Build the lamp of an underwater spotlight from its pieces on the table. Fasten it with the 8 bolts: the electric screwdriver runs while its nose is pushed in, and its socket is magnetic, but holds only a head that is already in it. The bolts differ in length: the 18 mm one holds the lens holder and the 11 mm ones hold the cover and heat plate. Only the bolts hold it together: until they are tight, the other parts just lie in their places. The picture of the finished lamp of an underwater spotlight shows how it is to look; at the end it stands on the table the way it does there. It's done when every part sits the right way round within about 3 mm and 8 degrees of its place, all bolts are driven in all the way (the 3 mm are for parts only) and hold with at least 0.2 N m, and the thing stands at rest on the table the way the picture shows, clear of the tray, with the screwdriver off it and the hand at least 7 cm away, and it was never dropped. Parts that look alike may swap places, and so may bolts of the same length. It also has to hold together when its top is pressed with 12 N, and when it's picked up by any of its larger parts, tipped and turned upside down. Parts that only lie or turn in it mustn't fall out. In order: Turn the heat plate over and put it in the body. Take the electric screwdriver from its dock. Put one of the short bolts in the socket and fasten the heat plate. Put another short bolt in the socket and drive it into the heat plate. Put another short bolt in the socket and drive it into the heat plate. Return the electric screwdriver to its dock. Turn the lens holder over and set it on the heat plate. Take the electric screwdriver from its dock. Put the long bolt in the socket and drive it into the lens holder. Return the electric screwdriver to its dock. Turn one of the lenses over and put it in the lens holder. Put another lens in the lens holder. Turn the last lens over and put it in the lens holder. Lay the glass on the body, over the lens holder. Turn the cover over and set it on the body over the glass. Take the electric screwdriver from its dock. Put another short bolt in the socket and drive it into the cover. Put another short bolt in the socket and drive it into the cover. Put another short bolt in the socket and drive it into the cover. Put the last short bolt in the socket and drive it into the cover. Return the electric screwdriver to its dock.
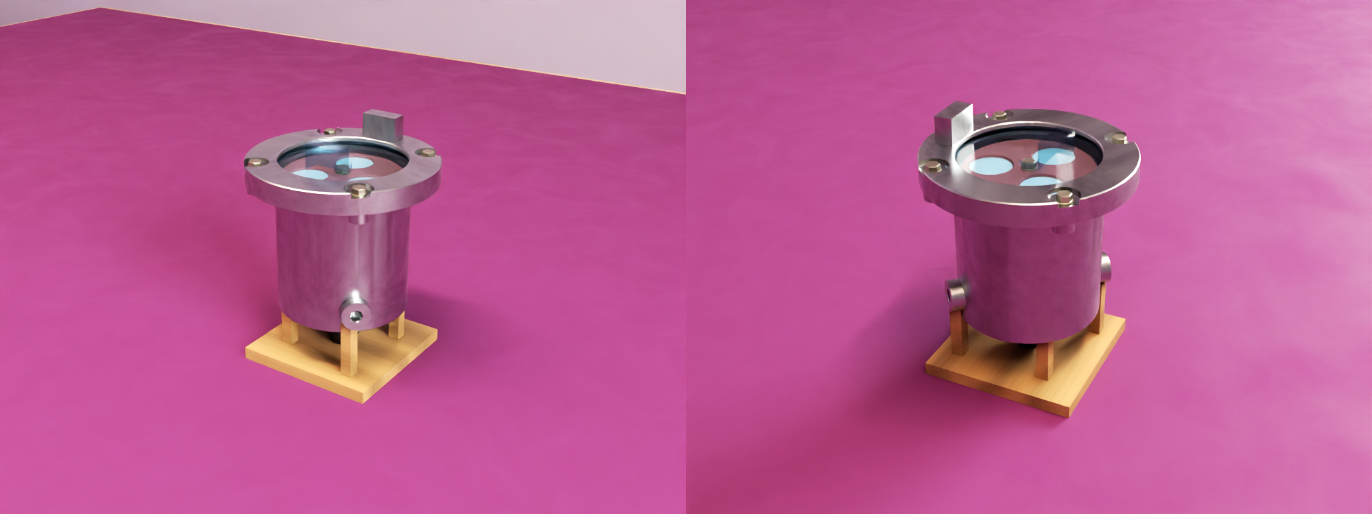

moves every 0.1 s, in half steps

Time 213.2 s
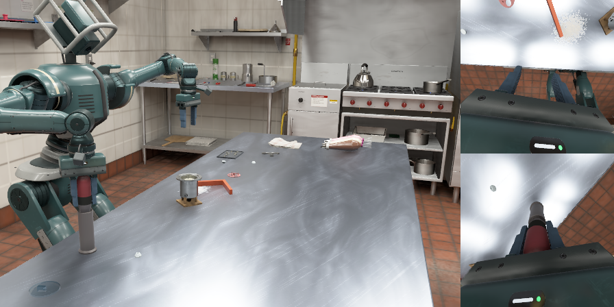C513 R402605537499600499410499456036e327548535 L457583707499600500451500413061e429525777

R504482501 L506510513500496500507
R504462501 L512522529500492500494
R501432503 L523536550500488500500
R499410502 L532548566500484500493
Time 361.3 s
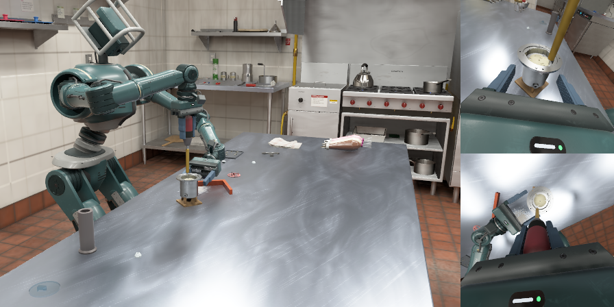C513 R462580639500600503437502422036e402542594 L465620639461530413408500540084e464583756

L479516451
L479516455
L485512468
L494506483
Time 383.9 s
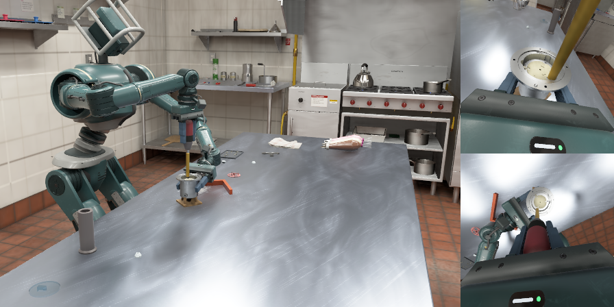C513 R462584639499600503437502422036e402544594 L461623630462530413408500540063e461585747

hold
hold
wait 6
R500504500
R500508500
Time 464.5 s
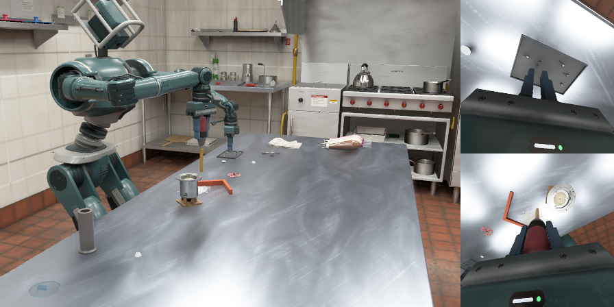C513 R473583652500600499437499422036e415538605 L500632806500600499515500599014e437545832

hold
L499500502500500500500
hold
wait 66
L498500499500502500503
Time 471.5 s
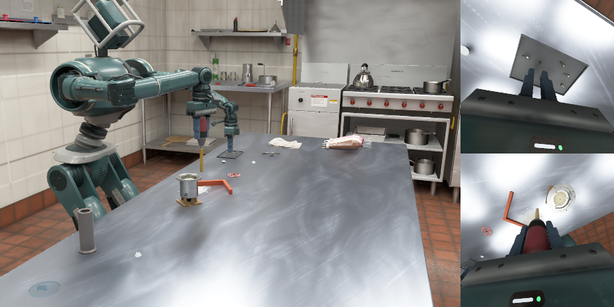C513 R473583652500600499437499422036e415538605 L500632806500600499516500599014e437545832

L498504499500512500500
L496506499500520500495
L496508499500524500495
L494508498500524500496
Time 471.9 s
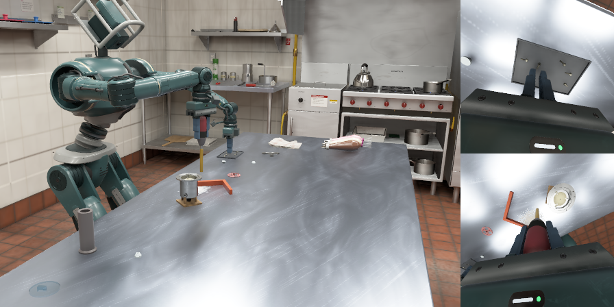C513 R473583652500600499437499422036e415538605 L500633806500600499527500596009e437545832

L494506498500518500500e505486498
hold
L500500500501502498500
hold
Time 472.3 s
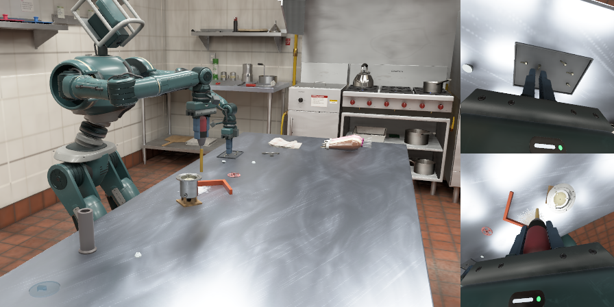C513 R473583652500600499437499422036e415537605 L499634806501600500535500594010e438543832

L500500500500500500503
L500498500500500500503
L500498500500500500496
hold
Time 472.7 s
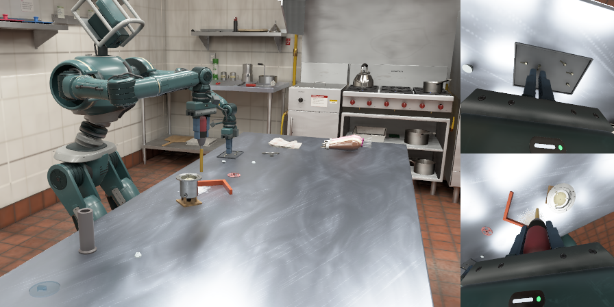C513 R473583652500600499437499422036e415537605 L499634806501600500535500594007e438543832

L500500500
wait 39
L500500500500500500506
hold
hold
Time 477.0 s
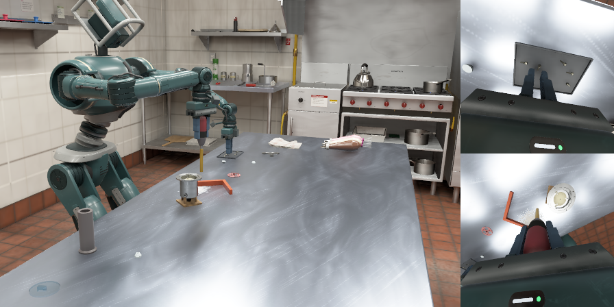C513 R473583652500600499437499422036e415537605 L499634806501600500535500594013e438543832

L500500500500500500497
L500498500
L500488500500498500500
L500478500500496500504
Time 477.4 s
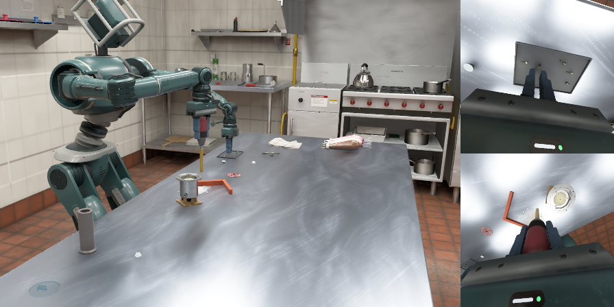C513 R473583652500600499437499422036e415537605 L499633806501600500534500594010e437543832

L502486501499492502500
L504502501497490501500
L504508500
L502504501500498500500
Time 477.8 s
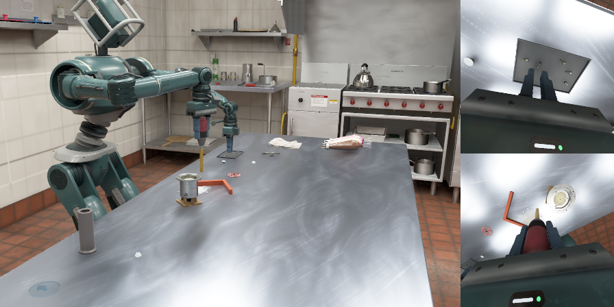C513 R473583652500600499437499422036e415537605 L500632806500600499529501596014e437543832

hold
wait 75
L498500499500500500497
L498504499500506500500
L494508498501512498496e505490498
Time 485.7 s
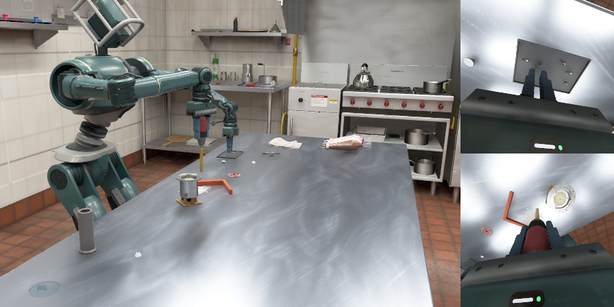C513 R473583652500600499437499422036e415537605 L500633806500600499531501595011e438543832

L494508498503510499500
L498502499
hold
hold
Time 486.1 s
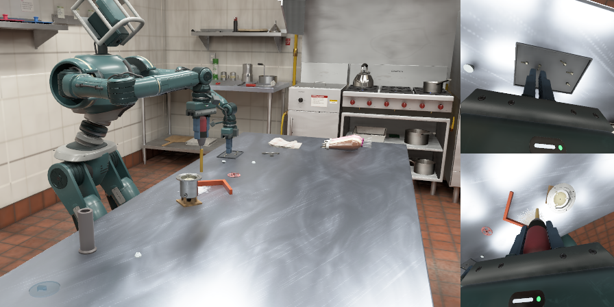C513 R473583652500600499437499422036e415537605 L499634806500600500535500594008e438542832

hold
hold
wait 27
L500490500
L501474503500496500503
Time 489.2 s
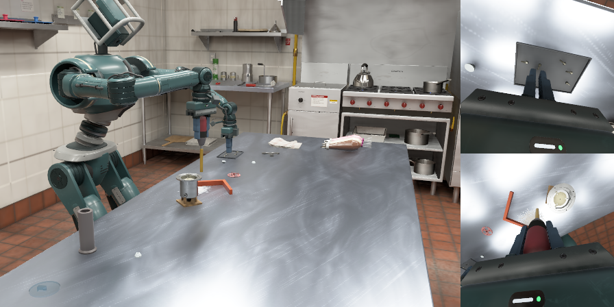C513 R473583652500600499437499422036e415537605 L499633806500600500535500594008e438542832

L506450511498472499500
L512430520498438499500
L517418528498414499500
L520416532500404500500
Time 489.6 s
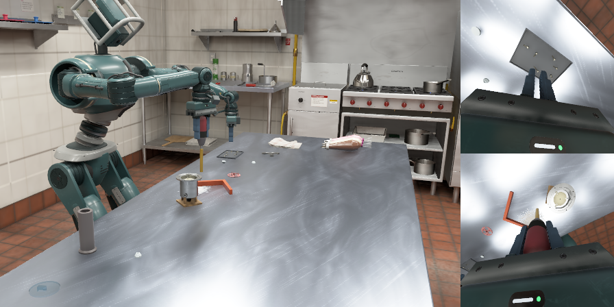C513 R473583652500600499437499422036e415537605 L501619809501600499497501600011e434540834

L519418533499404502500
L517420533499406502503
L513430531500416500500
L511442526500430500500
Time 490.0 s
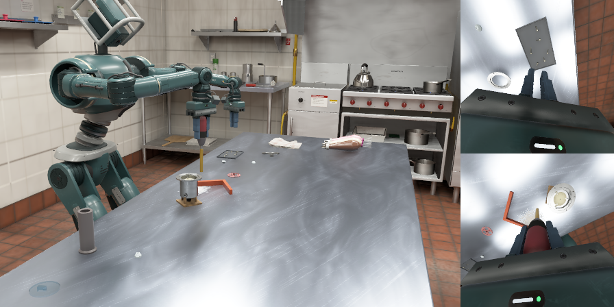C513 R473583652500600499437499422036e415537605 L505603816500600499436501577014e432538835

L508460518500448500500
L506476511500468500500
L502488505500484500500
hold
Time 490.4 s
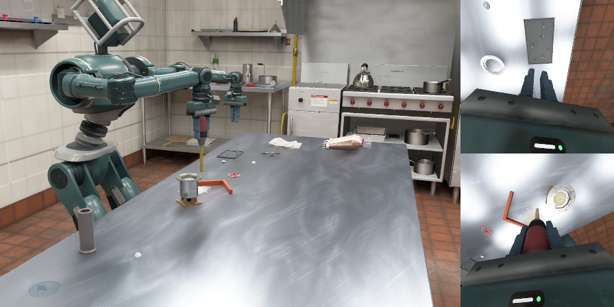C513 R473583652500600499437499422036e415537605 L506597818500600499418501557014e432537835

hold
hold
hold
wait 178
L499506497500508500500
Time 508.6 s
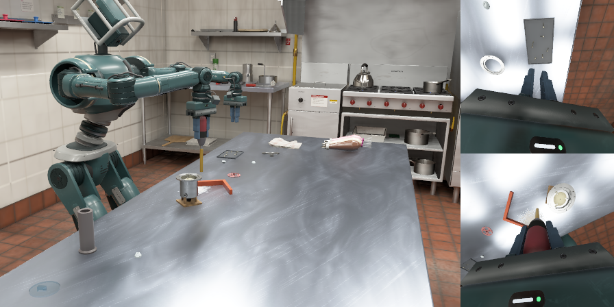C513 R473583652500600499437499422036e415537605 L506597818500600499418501557014e432537835

L496518490500526500500
L490536481500550500500
L485554473500576500500
L482568465500594500500
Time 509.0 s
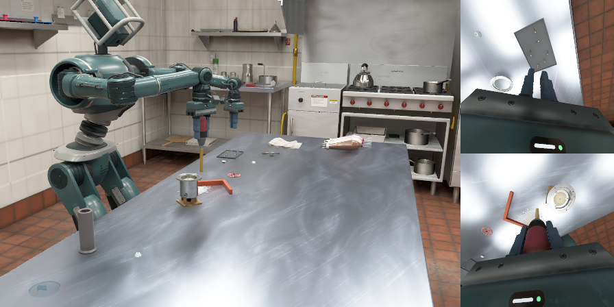C513 R473583652500600499437499422036e415537605 L503606814500600499449501586014e432538835

L481572460498602499500
L483572461498596499500e511502494
L486566471500578500500
L491564479500554500500
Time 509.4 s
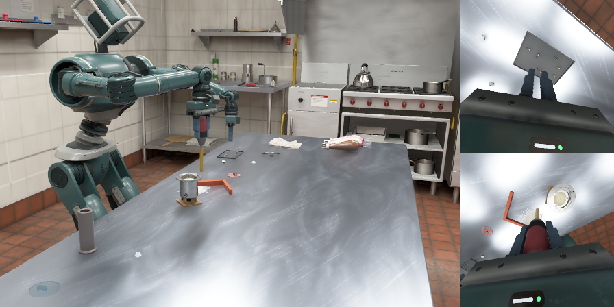C513 R473583652500600499437499422036e415536605 L501619807500600499504501600014e434539834

L495564491500526500500
L500558496
L500544500
L500526500
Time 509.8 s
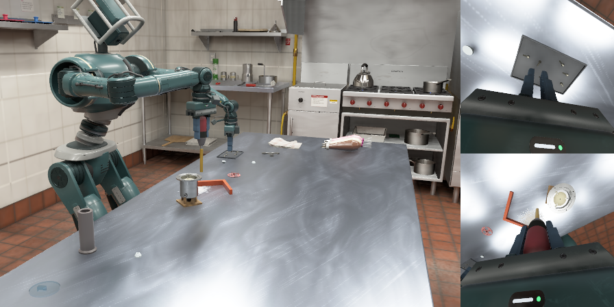C513 R473583652500600499437499422036e415536605 L500631806500600499516501599014e438542832

L500512500
hold
hold
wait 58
L498500499500504500503
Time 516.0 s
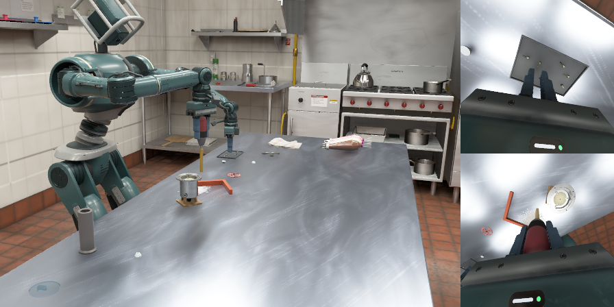C513 R473583652500600499437499422036e415536605 L500632806500600499515501599014e438542832

L498504499500514500500
L496506500500524500495
L496508499500526500495
L494508498501522498497e505490498
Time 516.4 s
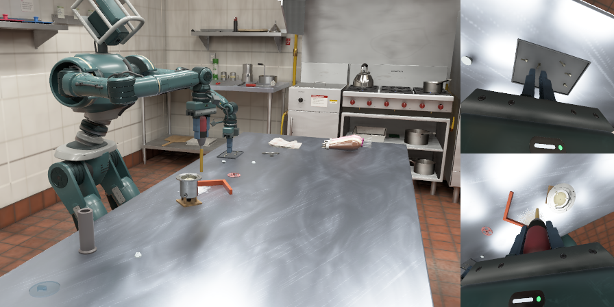C513 R473583652500600499437499422036e415536605 L499633806500600499527501596010e438543832

L496504499501512498500
hold
hold
L500500500
hold
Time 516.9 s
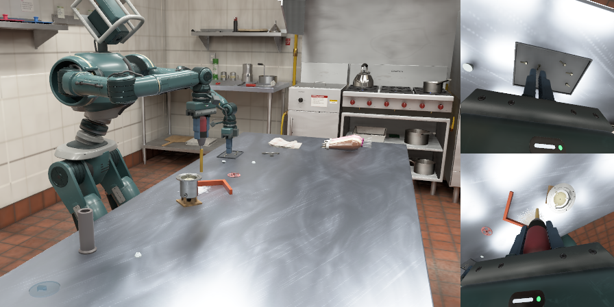C513 R473583652500600499437499422036e415536605 L499634806500600499534501594007e438541831

hold
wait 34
L500500500500500500506
hold
hold
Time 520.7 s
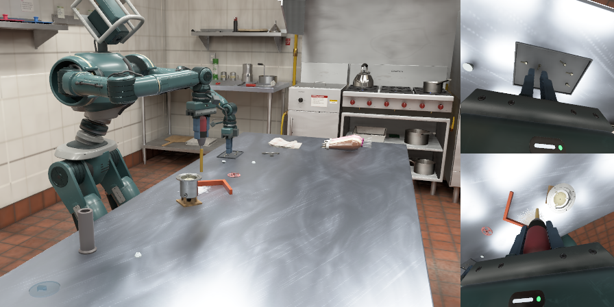C513 R473583652500600499437499422036e415536605 L499634806500600499534501594013e438541831

L500500500500500500497
hold
L500490500
L500480500500500500503
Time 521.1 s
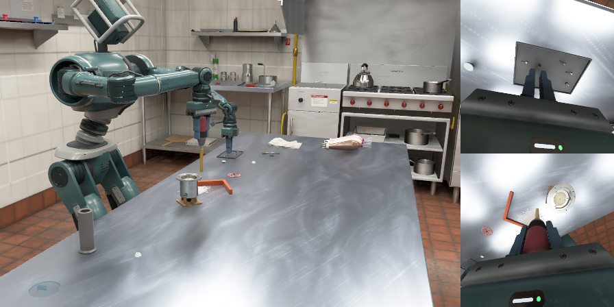C513 R473583652500600499437499422036e415536605 L499632806500600499534501594010e438541831

L502484501500486500500
L502496501499472502500
L503506503499472502500
L504510501500482500500
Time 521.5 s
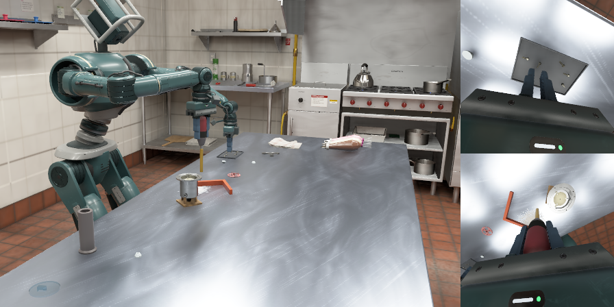C513 R473583652500600499437499422036e415536605 L500632806500600499518501598013e438541832

hold
L502502501500498500500
hold
hold
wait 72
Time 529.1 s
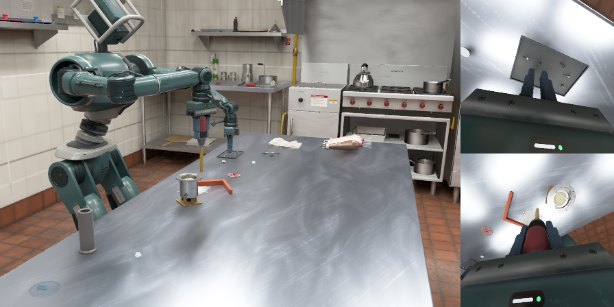C513 R473583652500600499437499422036e415536605 L500632806500600499516501599013e439541831

L500500500500500500503
L498502499500508500500
L496506499500518500495
L496508499500524500500
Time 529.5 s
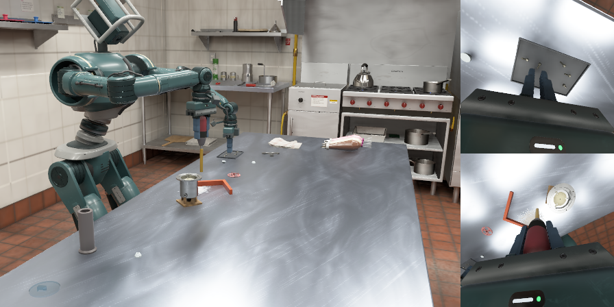C513 R473583652500600499437499422036e415536605 L500633806500600499525501597010e439541831

L496506499500524500497
L494504498500518500500
hold
L498502499501502498500
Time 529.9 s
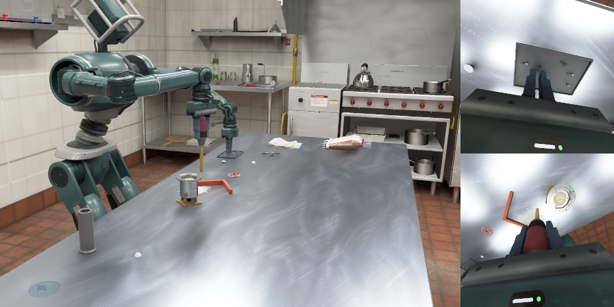C513 R473583652500600499437499422036e415536605 L499634806500600499535501594008e439541831

hold
L500500500
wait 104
L500500500500500500503
L500494500500494500500
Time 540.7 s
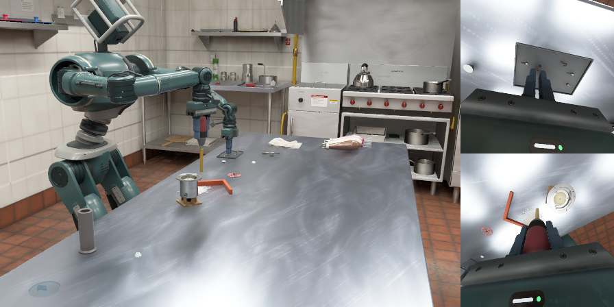C513 R473583652500600499437499422036e415536605 L499634806500600499535501594008e438541831

L502486501499484502503
L506488502499478502500
L507496503500474500500
L506502502500482500500
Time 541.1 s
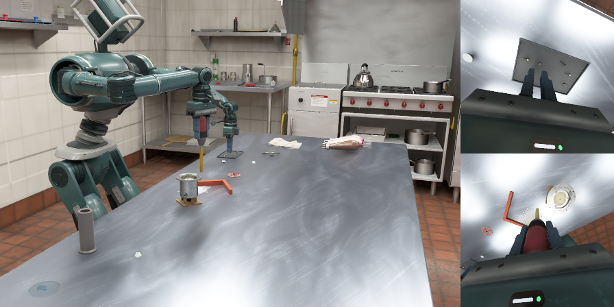C513 R473583652500600499437499422036e415536605 L500632806500600499521501598014e438541831

hold
hold
hold
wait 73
L500500500500498500503
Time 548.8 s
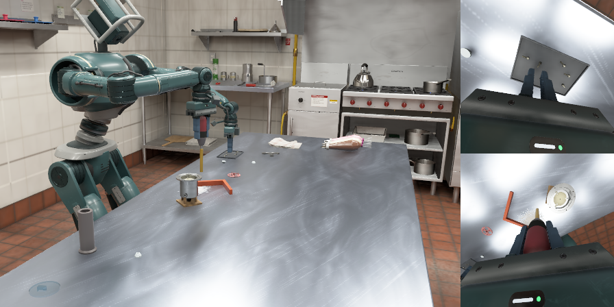C513 R473583652500600499437499422036e415536605 L500632806500600499518501598014e439541831

L497502501
L496506500500498500495
L495508502
L495510502500498500500
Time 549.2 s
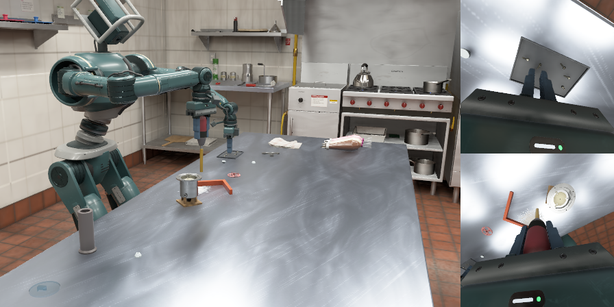C513 R473583652500600499437499422036e415536605 L499633806500600499516501599012e439542831

L497510503
L499510502
L500510500
L500510500
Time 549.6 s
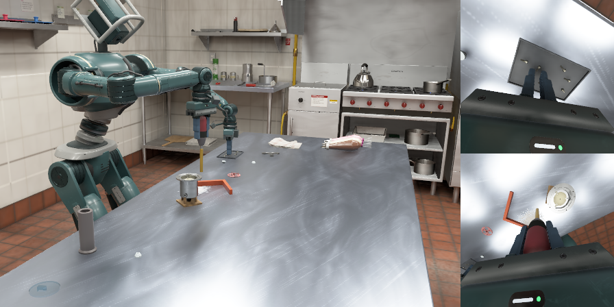C513 R473583652500600499437499422036e415536605 L499635806500600499516501599012e439542831

L500506500500500500503
L500504500
L500502500500500500495
L501504498500500500495
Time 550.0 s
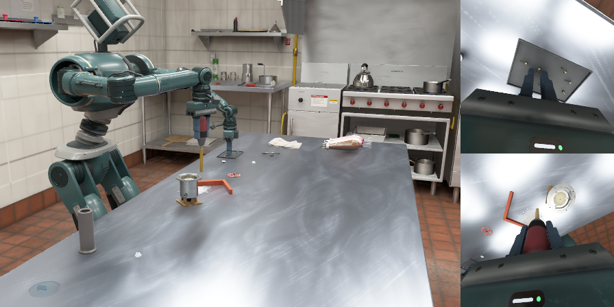C513 R473583652500600499437499422036e415536605 L499637806500600499516501599011e439542831

L499504497
hold
L500504500
L500500500
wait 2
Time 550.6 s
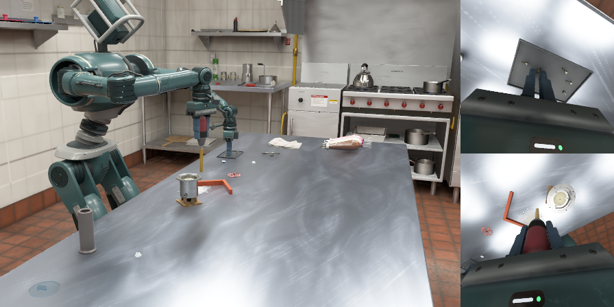C513 R473583652500600499437499422036e415536605 L499637806500600499516501599010e439543830

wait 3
L500500500500500500497
hold
L500500500500500500497
hold
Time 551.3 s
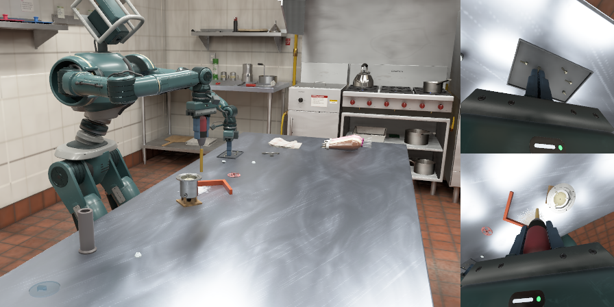C513 R473583652500600499437499422036e415536605 L499637806500600499516501599002e440543830

hold
hold
hold
L500500500500500500505
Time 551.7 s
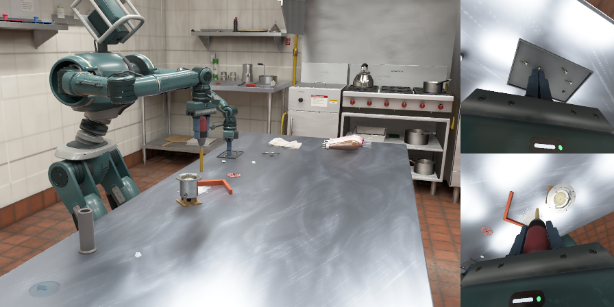C513 R473583652500600499437499422036e415536605 L499637806500600499516501599001e440543830

hold
hold
L500500500500500500505
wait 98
L500490500
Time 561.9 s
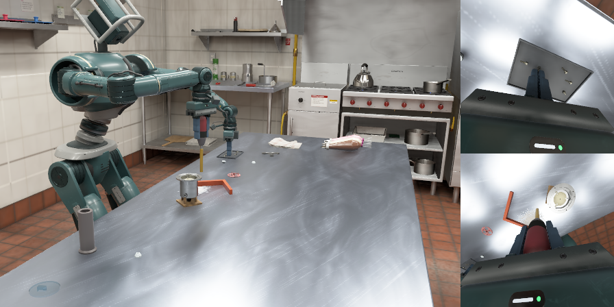C513 R473583652500600499437499422036e415536605 L499637806499600499516501599002e440543830

L500472500
L498452495499498502500
L496440483497496503500
L492450456489490506500
